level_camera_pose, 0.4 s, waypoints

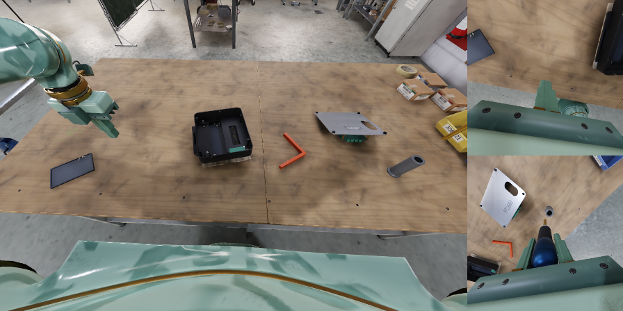R 617 201 283, -1 100 0, 76 1 -65, 35. L -343 338 288, -1 100 -1, 100 0 -5, 0. Base. Head 3 58. Camera 562, 0 85 53, 100 0 0
R654550321499600500576501435035 L414585322499600499600500495000 B500500500 E500500

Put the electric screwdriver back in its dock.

R654550321500600500576500435025 L414585322500600499600500495000 B498491493 E497499
